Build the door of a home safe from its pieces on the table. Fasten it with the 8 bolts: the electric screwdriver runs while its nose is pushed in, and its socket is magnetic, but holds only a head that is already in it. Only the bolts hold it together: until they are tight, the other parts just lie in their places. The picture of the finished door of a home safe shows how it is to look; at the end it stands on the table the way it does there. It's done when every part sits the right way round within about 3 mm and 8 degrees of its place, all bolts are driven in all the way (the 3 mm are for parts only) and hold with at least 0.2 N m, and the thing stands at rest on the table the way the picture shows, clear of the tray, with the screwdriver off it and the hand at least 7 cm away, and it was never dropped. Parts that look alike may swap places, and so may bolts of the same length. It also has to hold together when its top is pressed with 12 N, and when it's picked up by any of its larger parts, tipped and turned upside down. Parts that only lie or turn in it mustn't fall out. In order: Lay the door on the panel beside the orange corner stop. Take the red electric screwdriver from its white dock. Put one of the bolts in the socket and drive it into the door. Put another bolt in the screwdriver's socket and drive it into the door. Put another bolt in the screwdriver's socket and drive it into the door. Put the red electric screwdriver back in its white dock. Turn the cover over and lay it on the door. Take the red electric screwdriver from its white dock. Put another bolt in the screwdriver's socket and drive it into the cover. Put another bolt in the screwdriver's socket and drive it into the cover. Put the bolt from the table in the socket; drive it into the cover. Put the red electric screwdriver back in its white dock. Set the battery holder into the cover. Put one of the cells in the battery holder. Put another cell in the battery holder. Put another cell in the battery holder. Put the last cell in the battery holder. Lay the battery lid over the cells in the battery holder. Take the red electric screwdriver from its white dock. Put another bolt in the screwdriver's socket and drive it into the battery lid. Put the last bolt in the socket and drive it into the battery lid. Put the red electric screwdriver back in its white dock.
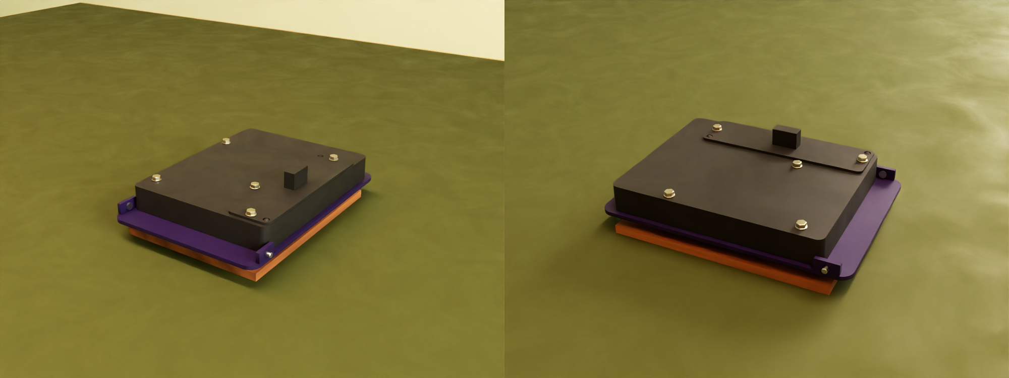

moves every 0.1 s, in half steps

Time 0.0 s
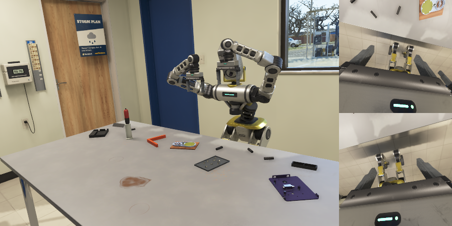C514 R539574687500600500428500569110e503553739 L580556615500600500428500569110e644535617

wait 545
R500502500 L500502500
Le504492496
hold
Re494486504 Le510484490
Re492484504 Le509480488
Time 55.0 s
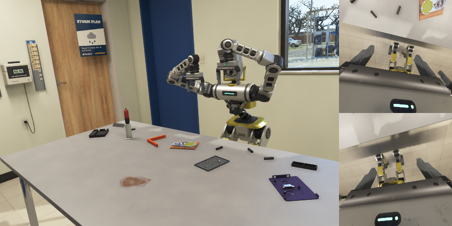C514 R539575687500600500428500569110e502551740 L580557615500600500428500569110e645533616

Re490480506 Le511476485
Re492482506 Le511478487
Re492480506 Le511476487
Re492478504 Le509474488
Re492478504 Le509472488
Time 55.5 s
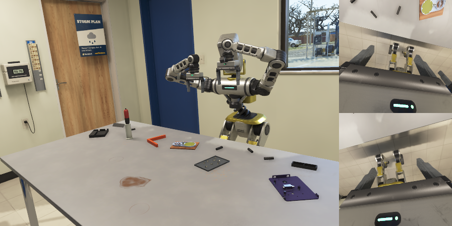C514 R539574687500600500428500569110e500546741 L580556615500600500428500569110e647526613

Re492478504 Le509472488
Re492476504 Le509472488
Re492476504 Le507472488
Re494478504 Le508472490
Re494478504 Le506474492
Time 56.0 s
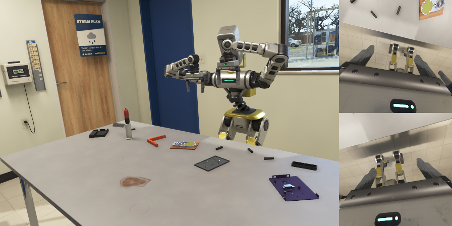C514 R539575687500600500428500569110e498539742 L580557615500600500428500569110e650519609

Le506476492
Le504478492
R500498500
Re498488500 L500498500e502486496
hold
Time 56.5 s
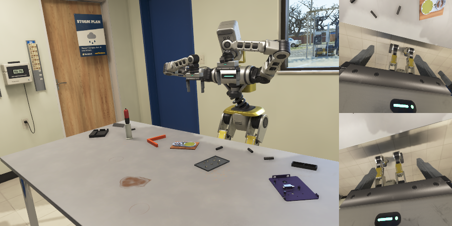C514 R539575687500600501428500569110e497535743 L580557615500600500428500569110e650514608

hold
Le502494498
hold
hold
hold
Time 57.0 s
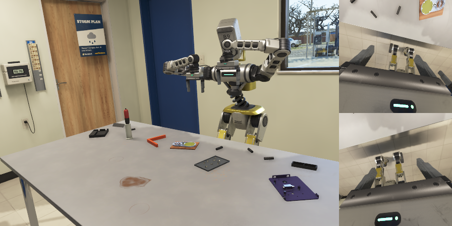C514 R539574687500600500428500569110e497534743 L580556615500600500428500569110e651512607

hold
hold
hold
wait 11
R502500498 L504500498 B495500508
R505500488500496500500 L516500493500496500500 B486500523
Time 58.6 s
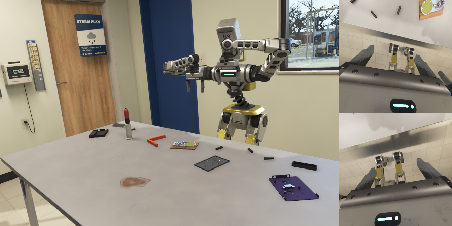C514 R540574686500600500428500569110e497534742 L581556615500600500428500569110e652512608

R515498475500490500500 L537498488500490500500 B476499541
R522498467500486500500 L553498485500486500500 B468498555
R522498467500488500500 L551498488500488500500 B462498564
R519500473500490500500 L542498494500490500500 B460498567
R513500485 L528498499500494500500 B462498564
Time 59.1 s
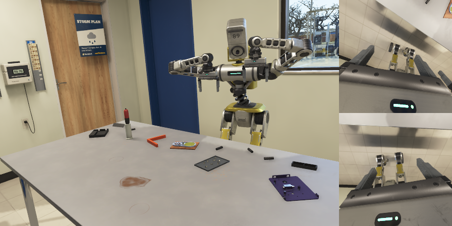C514 R564574678500600501410500545110e509533722 L624556622500600500410500545110e694515632

R502500496498498500500 L506500500 B467498557
R488500507498502500500 L482500501500502500500 B474498545
R479500517500508500500 L464500500500508500500 B484499529
R471502523500512500500 L452502498500512498500 B495500513
R471502523500512500500 L450502496500512498500e455482490 B508500510
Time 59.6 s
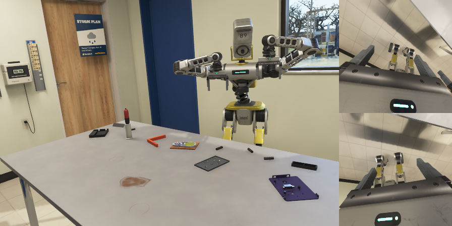C514 R575574682500600500406500535110e515534719 L641556633500600500406500535110e709515651

R483502513 L468502496 B523500519
R500500496502500500500 L502500496500500500500 B537501535
R515500481502492500500 L528502497500494500500 B548503547
R523502477502490500500 L538502500500490502500 B556503556
R519500483500490500500 L532500504500490502500 B561503560
